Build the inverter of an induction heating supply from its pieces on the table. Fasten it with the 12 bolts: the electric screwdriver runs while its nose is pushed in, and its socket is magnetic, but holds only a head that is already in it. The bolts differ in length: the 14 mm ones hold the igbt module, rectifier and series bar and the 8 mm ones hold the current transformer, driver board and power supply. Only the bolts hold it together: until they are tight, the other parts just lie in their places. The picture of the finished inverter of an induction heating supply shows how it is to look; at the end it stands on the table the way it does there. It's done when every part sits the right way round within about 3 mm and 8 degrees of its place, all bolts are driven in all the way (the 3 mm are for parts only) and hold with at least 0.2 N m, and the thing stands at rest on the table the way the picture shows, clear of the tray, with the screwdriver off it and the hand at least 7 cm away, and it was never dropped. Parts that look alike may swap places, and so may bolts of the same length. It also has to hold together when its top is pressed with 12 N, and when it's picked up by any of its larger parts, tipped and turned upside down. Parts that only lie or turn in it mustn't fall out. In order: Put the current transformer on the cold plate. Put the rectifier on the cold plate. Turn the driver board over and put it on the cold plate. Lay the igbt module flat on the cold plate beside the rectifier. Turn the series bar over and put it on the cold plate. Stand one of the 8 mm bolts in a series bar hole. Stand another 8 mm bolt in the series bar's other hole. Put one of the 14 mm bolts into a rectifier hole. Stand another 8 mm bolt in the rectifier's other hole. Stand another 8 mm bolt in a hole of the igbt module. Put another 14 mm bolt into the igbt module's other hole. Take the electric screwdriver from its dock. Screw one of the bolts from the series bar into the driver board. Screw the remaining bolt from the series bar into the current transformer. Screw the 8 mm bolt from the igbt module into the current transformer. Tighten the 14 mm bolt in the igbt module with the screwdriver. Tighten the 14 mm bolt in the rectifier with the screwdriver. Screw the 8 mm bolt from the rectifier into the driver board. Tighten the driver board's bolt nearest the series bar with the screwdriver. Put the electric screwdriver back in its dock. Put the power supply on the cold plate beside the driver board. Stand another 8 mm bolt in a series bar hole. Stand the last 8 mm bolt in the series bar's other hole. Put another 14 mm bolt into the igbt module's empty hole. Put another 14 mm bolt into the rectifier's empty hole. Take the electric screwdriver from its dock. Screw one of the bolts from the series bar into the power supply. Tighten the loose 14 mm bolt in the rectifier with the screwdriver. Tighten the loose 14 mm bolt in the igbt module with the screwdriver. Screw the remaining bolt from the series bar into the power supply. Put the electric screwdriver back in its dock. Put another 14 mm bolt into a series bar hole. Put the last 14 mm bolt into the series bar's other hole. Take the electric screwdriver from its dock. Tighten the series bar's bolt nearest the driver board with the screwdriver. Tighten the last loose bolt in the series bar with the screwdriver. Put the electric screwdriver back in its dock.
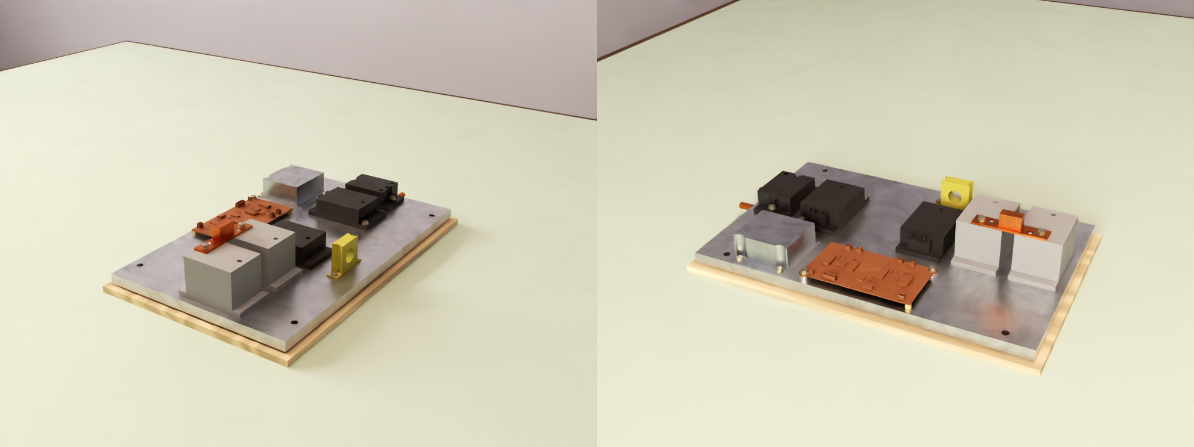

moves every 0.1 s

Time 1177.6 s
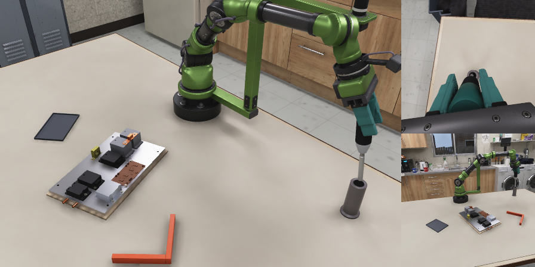C536 R593620424543587478448504415038e516578493

hold
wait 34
R500501500
R502510499501500502500
R504521499501500504500e503511490
R506527499501500505500
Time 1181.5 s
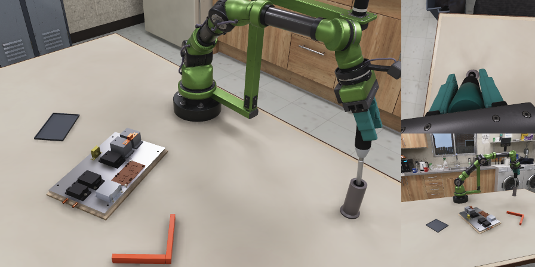C536 R594624423541589479448503415038e517581491

R505527497501500504500e505517487
R506525498502500504500
R504523498501500504500e505517489
R505521500501499504500
R504519499501500503500e503516490
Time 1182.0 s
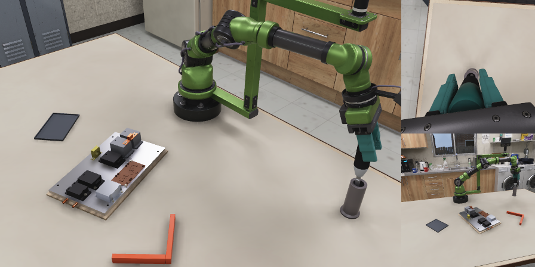C536 R596638422534592481448501414038e520589486

R504516499501500502500e502517490
R503514499501500502500e502516491
R502512499501500502500
R502509499500500502500e503510495
R501505499
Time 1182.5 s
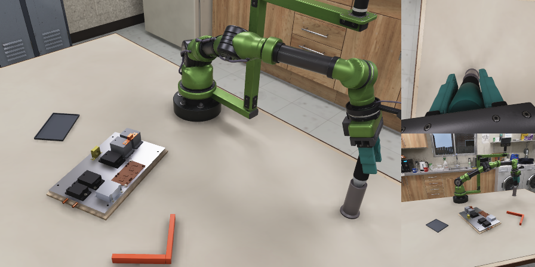C536 R598646422530594482448500414038e521597482

hold
hold
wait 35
R500500500500500500518
hold
hold
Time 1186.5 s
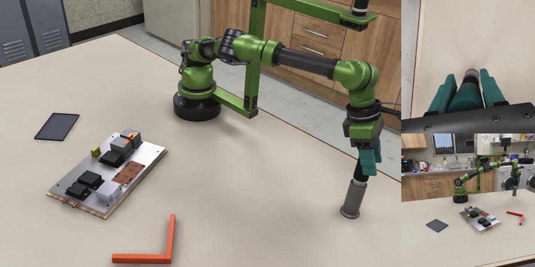C536 R598646421530594482448500415049e521598481

hold
hold
hold
R498499501
R494493504
R489486508
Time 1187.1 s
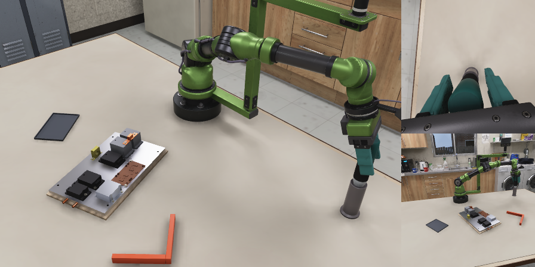C536 R597644423530594482448500414056e520596481

R484480511
R480478511
R480478511
R483480511
R487485509
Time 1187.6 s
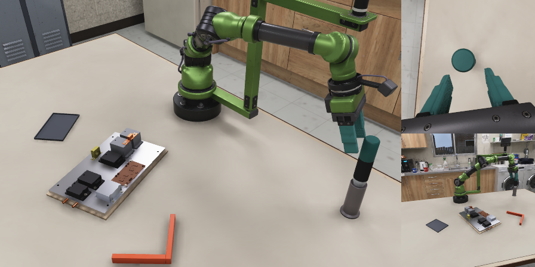C536 R587633428530594482448500414056e509586485

R491490505
R496495502
hold
R500500500
hold
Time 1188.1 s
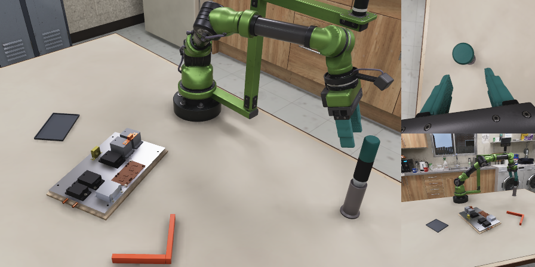C536 R585631429530594482448500414056e507583487

hold
hold
hold
hold
hold
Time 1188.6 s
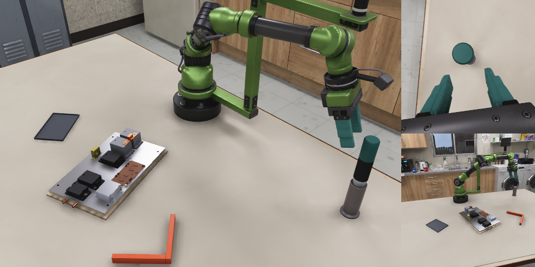C536 R585631429530594482448500414056e507583487

done
